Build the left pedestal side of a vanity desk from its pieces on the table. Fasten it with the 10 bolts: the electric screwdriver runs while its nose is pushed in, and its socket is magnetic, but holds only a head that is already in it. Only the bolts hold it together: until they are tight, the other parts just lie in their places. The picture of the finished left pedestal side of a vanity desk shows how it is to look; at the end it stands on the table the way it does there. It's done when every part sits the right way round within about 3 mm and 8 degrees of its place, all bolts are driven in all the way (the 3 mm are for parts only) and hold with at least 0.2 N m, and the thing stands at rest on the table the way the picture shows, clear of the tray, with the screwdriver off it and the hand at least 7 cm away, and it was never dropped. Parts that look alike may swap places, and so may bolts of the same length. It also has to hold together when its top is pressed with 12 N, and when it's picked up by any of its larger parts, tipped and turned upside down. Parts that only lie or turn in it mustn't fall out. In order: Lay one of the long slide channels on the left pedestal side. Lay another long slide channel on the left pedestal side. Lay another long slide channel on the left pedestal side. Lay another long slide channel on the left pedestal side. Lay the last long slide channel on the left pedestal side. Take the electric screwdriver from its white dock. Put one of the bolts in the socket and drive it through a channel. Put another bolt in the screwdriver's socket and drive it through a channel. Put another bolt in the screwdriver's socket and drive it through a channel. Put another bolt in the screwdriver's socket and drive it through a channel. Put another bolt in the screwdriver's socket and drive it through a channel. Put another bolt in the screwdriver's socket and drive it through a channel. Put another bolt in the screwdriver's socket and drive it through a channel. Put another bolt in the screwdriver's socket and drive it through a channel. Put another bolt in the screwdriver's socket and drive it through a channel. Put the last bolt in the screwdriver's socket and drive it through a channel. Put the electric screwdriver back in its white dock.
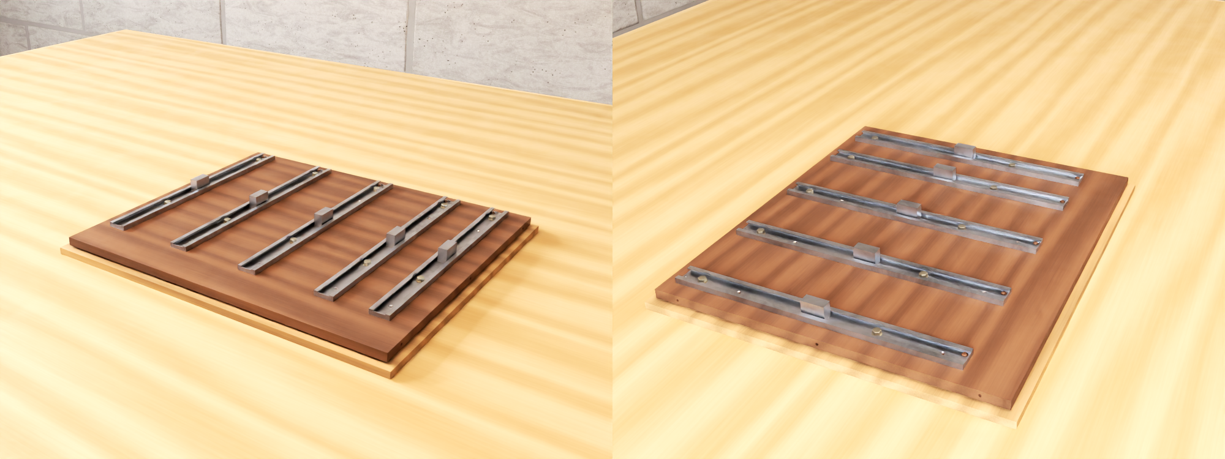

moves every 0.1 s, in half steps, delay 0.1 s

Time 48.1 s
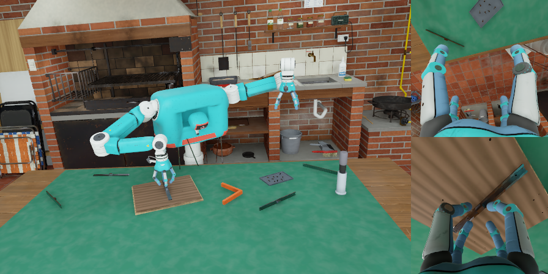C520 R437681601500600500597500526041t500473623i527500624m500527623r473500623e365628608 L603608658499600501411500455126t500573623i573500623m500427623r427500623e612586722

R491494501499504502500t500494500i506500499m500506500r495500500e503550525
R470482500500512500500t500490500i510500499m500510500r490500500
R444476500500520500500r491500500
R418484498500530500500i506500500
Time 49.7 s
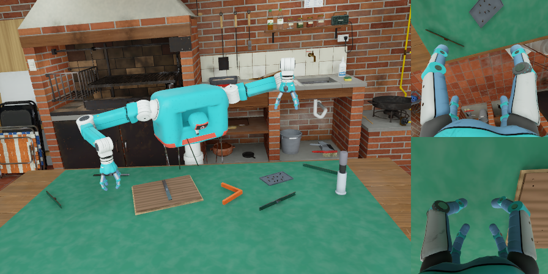C520 R368678597500600499583500444060t500463623i536500623m500537623r463500623e331616659 L603608658499600501411500455126t500573623i573500623m500427623r427500623e612586722

R389498497500538500500
R389498495501538503500
R394498495501538503500
R396498496499538502500
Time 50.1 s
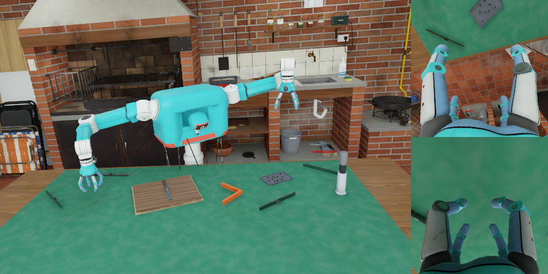C520 R344678596500600500563500423060t500463623i536500623m500537623r463500623e330618667 L603608658499600501411500455126t500573623i573500623m500427623r427500623e612586722

R394500499500538500500
R393500497500538500500
R391498491499538502500
R393496492499538502500
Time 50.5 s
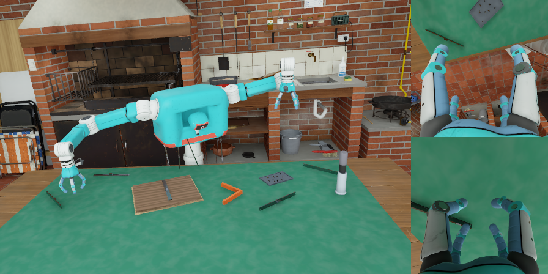C520 R321679595500600500539500408060t500463623i536500623m500537623r463500623e331619667 L603608658499600501411500455126t500573623i573500623m500427623r427500623e612586722

R394494499499538502500
R399496499499536502500
R404500497499534502500
R428500496500526500500
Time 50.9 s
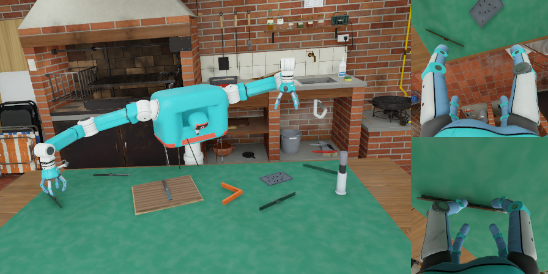C520 R298679594500600500512500401060t500463623i536500623m500537623r463500623e332619658 L603608658499600501411500455126t500573623i573500623m500427623r427500623e612586722

R453496498502516501500
R476496501501508503500
hold
hold
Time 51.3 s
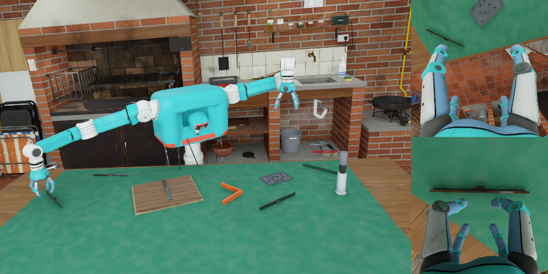C520 R287679594500600500498500400060t500463623i536500623m500537623r463500623e334618648 L603608658499600501411500455126t500573623i573500623m500427623r427500623e612586722

R500496500
hold
hold
hold
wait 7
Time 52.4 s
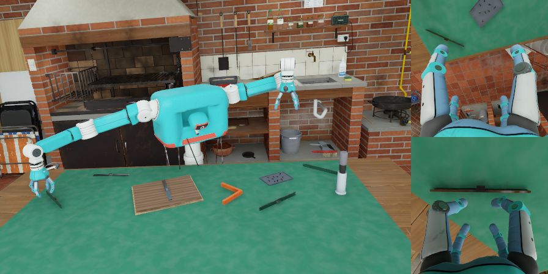C520 R287679594499600500498500400060t500463623i536500623m500537623r463500623e334618648 L603608658499600501411500455126t500573623i573500623m500427623r427500623e612586722

hold
hold
hold
hold
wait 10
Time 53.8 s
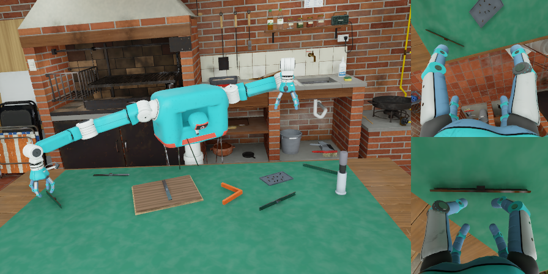C520 R287679594499600500498500400060t500463623i536500623m500537623r463500623e334618648 L603608658499600501411500455126t500573623i573500623m500427623r427500623e612586722

hold
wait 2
R506506507
R517522516
R523536523500502500500
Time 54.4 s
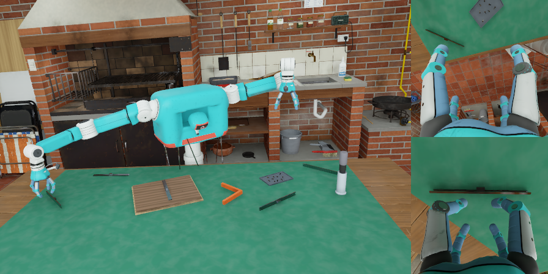C520 R288680595499600500498500400060t500463623i536500623m500537623r463500623e334619649 L603608658499600501411500455126t500573623i573500623m500427623r427500623e612586722

R526540522
R520536515498502499500
R510528506
R500518500
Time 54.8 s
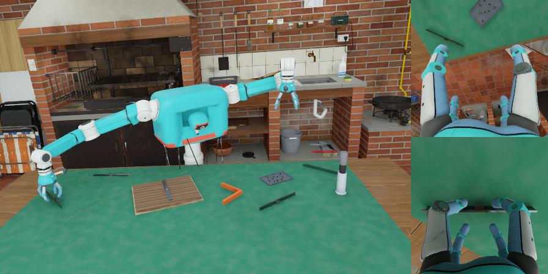C520 R293689599499600500496500400060t500463623i536500623m500537623r463500623e333623658 L603608658499600501411500455126t500573623i573500623m500427623r427500623e612586722

R494508493
R491500490
R488496488
R488494488
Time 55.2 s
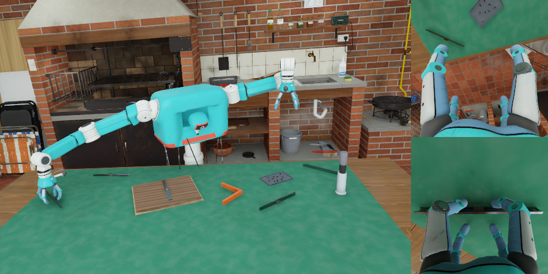C520 R291691597500600500496500400060t500463623i536500623m500537623r463500623e334625655 L603608658499600501411500455126t500573623i573500623m500427623r427500623e612586722

R489494491
R492492494
R492490494
R493492495
